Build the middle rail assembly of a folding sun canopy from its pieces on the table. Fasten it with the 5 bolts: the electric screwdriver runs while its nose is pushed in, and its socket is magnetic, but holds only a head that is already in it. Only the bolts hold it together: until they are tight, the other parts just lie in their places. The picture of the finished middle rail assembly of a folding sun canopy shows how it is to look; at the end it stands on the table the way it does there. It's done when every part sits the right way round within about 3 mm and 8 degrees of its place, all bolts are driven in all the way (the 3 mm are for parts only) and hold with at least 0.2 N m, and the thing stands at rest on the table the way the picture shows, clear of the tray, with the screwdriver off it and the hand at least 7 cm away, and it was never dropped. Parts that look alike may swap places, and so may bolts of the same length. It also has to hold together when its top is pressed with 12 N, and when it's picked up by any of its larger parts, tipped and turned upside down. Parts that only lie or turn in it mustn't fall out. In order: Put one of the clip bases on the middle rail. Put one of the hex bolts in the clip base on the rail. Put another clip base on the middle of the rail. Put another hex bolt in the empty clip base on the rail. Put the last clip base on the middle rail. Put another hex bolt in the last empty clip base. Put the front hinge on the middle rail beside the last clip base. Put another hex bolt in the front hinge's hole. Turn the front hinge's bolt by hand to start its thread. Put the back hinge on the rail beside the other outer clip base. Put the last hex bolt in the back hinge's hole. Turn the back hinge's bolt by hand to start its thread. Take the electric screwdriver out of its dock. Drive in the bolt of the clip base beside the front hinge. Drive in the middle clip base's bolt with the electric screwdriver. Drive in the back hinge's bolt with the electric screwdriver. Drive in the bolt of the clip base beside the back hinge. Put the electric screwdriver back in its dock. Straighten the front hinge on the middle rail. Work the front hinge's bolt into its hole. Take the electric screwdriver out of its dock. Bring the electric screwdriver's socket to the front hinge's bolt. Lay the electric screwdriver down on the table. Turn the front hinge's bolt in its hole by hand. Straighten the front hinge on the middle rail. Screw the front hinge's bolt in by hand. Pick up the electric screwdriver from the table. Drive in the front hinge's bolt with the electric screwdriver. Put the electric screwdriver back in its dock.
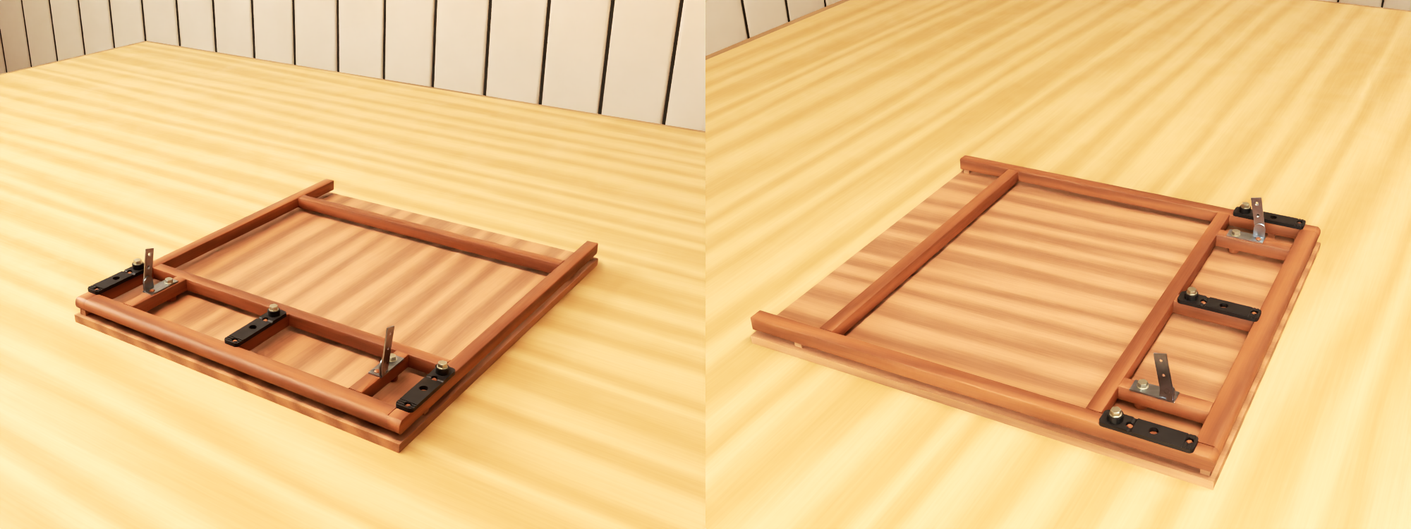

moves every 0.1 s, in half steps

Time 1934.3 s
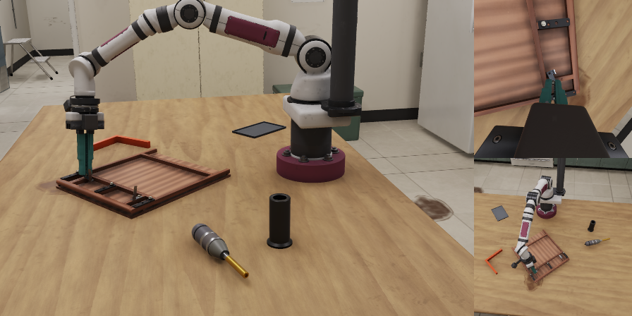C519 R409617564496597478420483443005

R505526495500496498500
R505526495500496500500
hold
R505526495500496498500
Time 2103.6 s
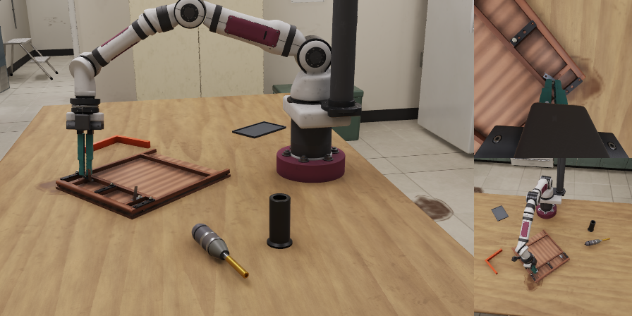C519 R409617563496597477400494494005

R505524495500494498500
hold
hold
R503524497502496498500
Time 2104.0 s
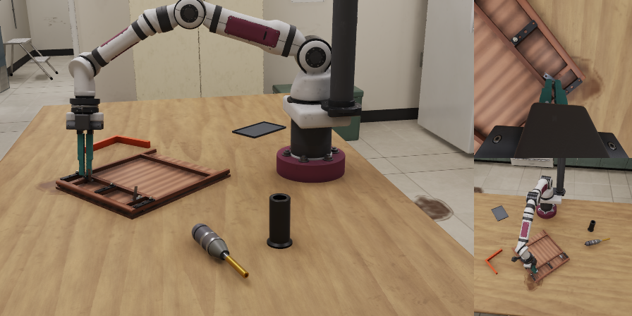C519 R409617563496597477400494492005

hold
R503524497500494500500
hold
R503524495502496500500
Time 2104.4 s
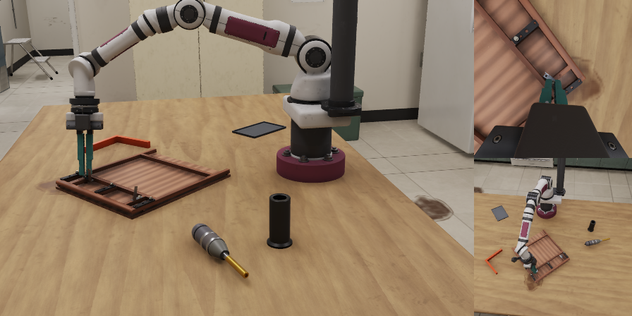C519 R409617563496597477401494490005

R503524495502496500500
hold
R505524495500496500500
R505524495500494500500
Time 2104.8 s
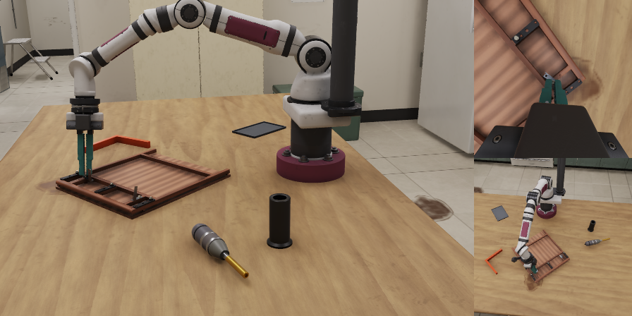C519 R409617563495597477401493489005

hold
R503524495500496498500
R503524495502496498500
hold
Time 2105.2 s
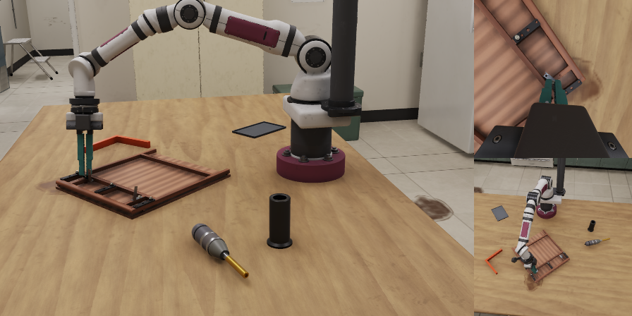C519 R409617563496597478401493487005

R503524495500494500500
hold
hold
R503524495502496500500
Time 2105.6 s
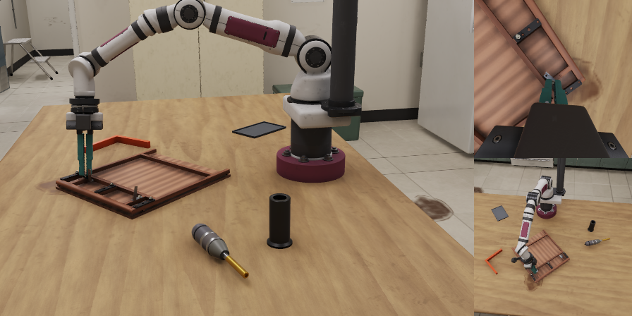C519 R409617563496597477401493486005

hold
R503524495500494500500
hold
R503522495
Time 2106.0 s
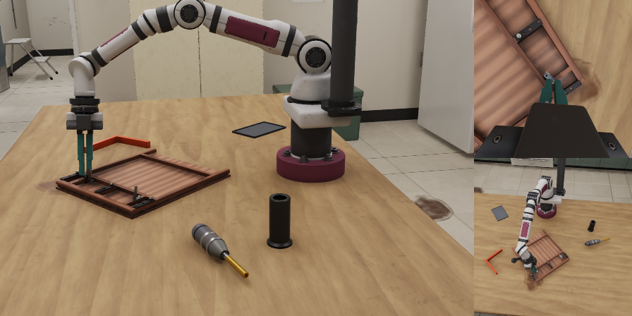C519 R409617563496597477402492484005

R505522495502496500500
hold
R505524495500494498500
hold
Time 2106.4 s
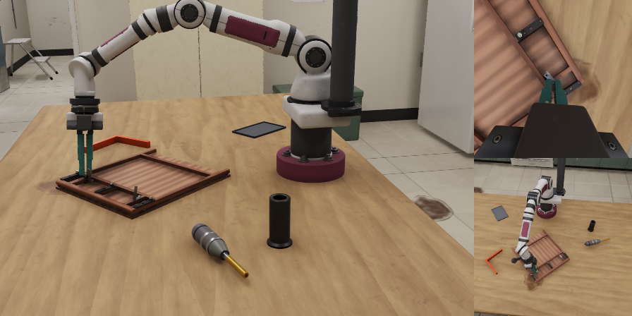C519 R409617563496597478402492481005

R503524495500496498500
hold
R503524495500496500500
hold
